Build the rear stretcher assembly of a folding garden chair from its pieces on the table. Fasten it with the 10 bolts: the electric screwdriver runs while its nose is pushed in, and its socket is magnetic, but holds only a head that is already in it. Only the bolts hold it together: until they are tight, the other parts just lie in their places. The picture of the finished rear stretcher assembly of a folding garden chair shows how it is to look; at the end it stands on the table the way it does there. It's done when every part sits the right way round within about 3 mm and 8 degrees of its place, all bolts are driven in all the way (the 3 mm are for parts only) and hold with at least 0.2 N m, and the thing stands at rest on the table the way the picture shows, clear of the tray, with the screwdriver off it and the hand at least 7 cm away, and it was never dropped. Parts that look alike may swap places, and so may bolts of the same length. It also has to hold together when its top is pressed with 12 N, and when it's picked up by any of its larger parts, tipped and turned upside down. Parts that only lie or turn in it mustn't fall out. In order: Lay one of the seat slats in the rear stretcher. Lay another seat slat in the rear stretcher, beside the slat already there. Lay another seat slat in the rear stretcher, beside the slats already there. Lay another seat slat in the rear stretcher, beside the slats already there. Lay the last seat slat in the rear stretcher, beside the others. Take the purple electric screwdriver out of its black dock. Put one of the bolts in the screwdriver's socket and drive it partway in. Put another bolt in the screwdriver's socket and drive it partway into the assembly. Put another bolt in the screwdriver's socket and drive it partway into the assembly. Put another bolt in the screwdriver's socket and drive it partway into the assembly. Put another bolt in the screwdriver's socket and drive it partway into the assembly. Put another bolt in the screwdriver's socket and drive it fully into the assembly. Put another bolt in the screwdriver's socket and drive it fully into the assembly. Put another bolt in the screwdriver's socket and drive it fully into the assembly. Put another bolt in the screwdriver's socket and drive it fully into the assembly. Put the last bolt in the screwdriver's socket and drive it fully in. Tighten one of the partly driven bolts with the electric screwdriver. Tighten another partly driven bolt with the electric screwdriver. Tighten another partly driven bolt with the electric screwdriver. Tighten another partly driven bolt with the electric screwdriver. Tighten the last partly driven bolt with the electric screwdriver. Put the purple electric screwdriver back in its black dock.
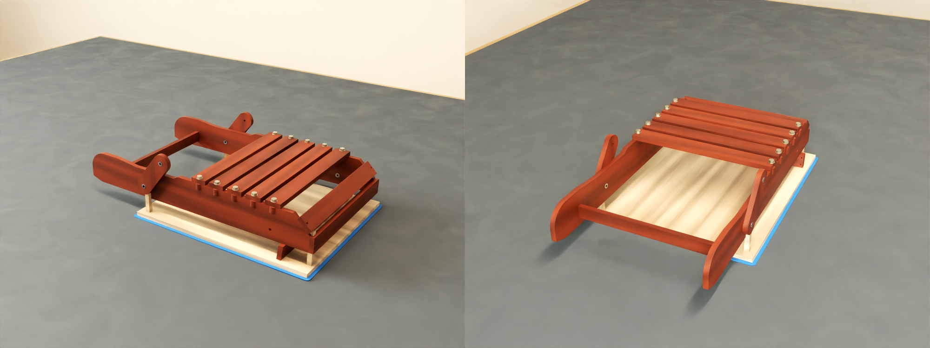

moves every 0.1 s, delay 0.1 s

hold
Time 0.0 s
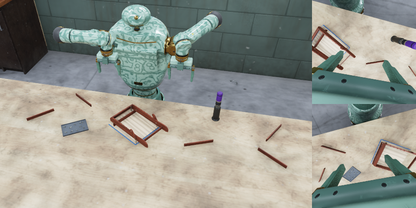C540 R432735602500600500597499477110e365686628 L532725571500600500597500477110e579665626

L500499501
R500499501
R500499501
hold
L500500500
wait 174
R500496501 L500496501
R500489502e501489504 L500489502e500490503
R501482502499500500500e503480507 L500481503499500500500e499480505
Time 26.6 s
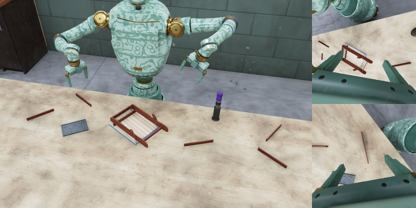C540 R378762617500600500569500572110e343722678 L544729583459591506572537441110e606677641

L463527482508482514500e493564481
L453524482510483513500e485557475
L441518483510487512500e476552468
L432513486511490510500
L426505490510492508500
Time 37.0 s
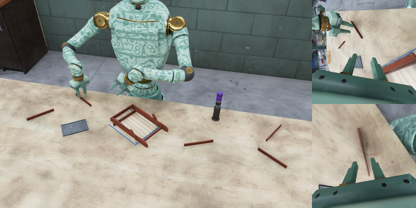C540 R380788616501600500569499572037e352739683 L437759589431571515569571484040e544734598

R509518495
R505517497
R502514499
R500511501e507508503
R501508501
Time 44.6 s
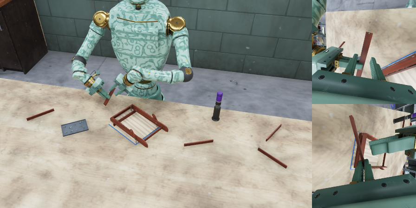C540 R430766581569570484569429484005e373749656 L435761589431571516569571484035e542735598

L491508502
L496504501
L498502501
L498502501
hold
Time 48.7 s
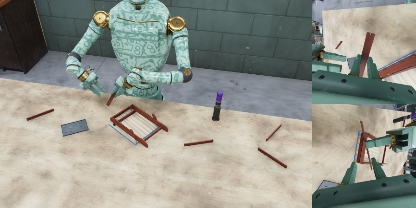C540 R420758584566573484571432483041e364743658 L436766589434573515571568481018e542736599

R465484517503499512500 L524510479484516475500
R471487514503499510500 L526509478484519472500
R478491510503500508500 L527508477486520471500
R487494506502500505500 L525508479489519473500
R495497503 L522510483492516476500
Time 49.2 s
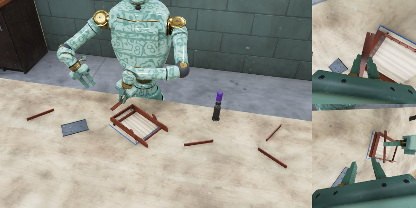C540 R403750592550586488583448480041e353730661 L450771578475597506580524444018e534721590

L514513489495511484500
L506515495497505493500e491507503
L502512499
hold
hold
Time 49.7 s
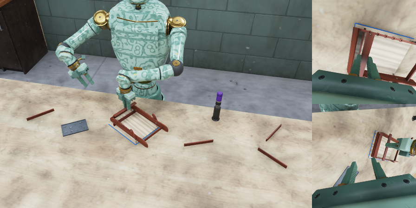C540 R402749593549586489584450480041e352729661 L456778572500600499572500430018e527719590

hold
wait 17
L500500501
L501505501
L502511501
L502512500
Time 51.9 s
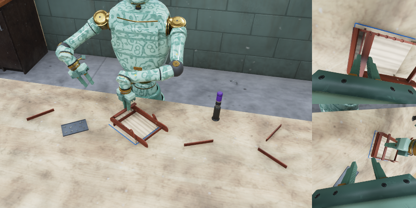C540 R402749593549586489584450480041e352729661 L456780573500600499572500430018e527719590

L501510501
L500506501500501500500
L500503501
L500503501
L500503501
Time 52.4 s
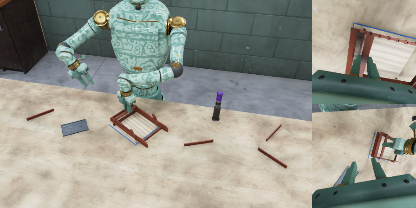C540 R402749593549586489584450480041e352729661 L456784573500600500571500430018e527722591

hold
hold
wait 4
L500501501500500501515
L500501501500500501503
L501500500500500500495
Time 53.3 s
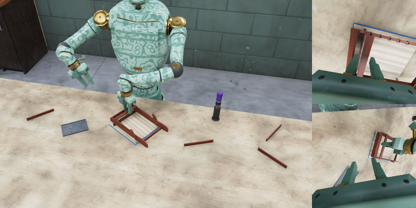C540 R402750593549586489584450480041e352729661 L456785573499600500571500430032e527723591

hold
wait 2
L500499500
L500496500
L500491501500500500503
L501485501
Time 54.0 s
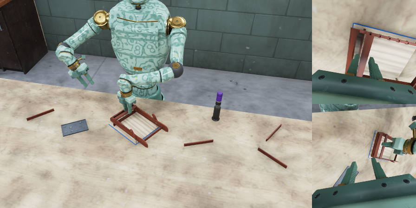C540 R402749593549586489584450480041e352729661 L457784573499600500571500430027e527722591

L501481500
L501481499
L501484500
L500488501
L500492501500500500505
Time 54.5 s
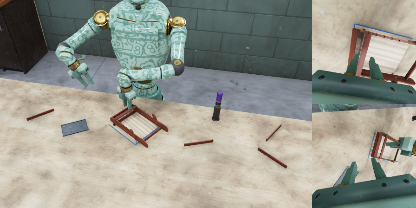C540 R402749593549586489584450480041e352729661 L457775573499600500571500430030e528717589

hold
L500499500500500500497
hold
hold
hold
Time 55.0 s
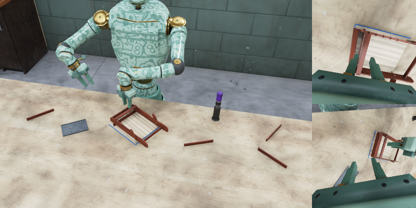C540 R402749593549586489584450480041e352729661 L457773573499600500571500430032e528716589

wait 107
R505502500499500498500 L503500497500503500504
R513506500499500496500e508513501 L508500491500510500500
R522509500498500493500 L516501484500517500500
R530513500497500490500 L522502477500524500500
R533514501497500489500 L525502474500526500500
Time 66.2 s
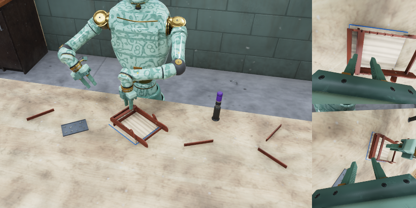C540 R406751593553584488582446481041e355733662 L459773570499600500563500423036e530717589

R532513501498500489500 L524503476500526499500
R526510500498500491500e518523505 L520502481499522499500
R519508500498500493500 L515501486499516500500
R512505501499500496500 L510501491500509500500
hold
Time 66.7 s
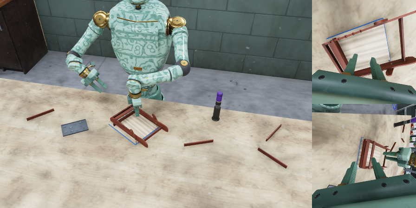C540 R423759593568571484570430484041e364746664 L472775557500600500522500402036e537718589

L501500500499501500500
hold
hold
hold
hold
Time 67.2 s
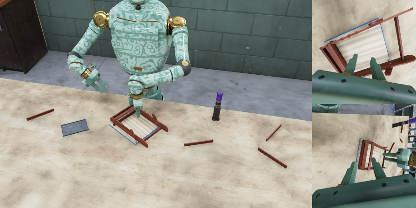C540 R424759593569571484569429484041e364746665 L473775556500600500518500402036e537719590

B500503500
B502512500
R502499500 B503522500
R504499499500500500500 B504532500
R502499500 B506541500
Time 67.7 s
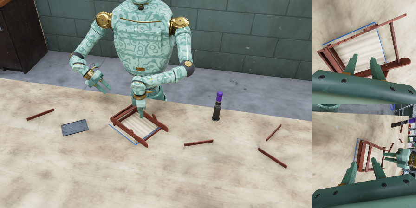C540 R430759590569571484569429484041e369746663 L479775554500600500519500402036e542719588

B507549499
B508555499
B509561499
B509565500
B509566500
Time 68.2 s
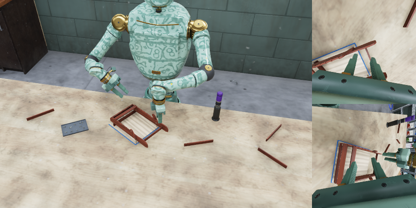C540 R454759581569570484568429484041e395746653 L503775545500600500518500402036e568719578

B509566499
B509564499
B509561500
B508556500
B507549499
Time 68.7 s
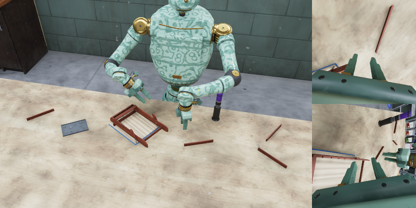C540 R491759567569571484569429484041e428746640 L540775531500600500518500402036e601719565

B506541499
B504532500
B503522500
B502511500
hold
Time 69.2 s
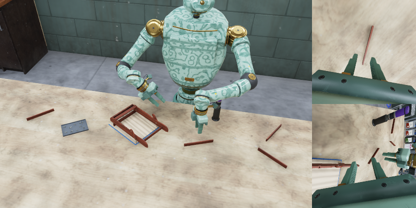C540 R507759561569571484569429483041e448746633 L556775524500600500518500402036e620719557

hold
hold
hold
hold
hold
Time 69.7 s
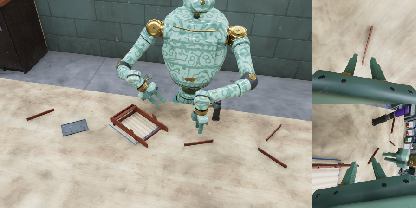C540 R507759560569570484569429484041e448746633 L556775524500600500518500402036e621719557

hold
hold
hold
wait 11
R501500499 L502507500
R501500497 L505518499
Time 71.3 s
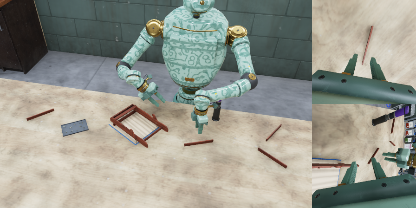C540 R507759560569570484568429483041e448746633 L556776524500600500518500402036e621719557

R501500497 L507523498
L507521499
L505513500
hold
hold
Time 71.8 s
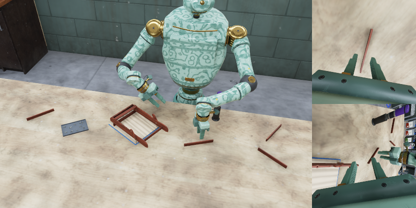C540 R507759559569570484569429484041e449746632 L559785524500600500518500402036e622724559

hold
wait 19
L498502500
L492508498
L487514495
L485517494
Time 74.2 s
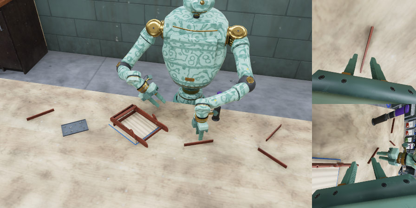C540 R507759559569570484569429484041e449746632 L557788523500600500518500402036e620725559

L487518495
L492518497
L497516499
L499512500
L500509501
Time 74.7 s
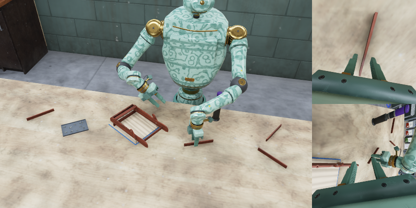C540 R507759559569570484569429484041e449746632 L552797521500600500518500402036e610728561

hold
hold
L500499500
L500500500500500500464
hold
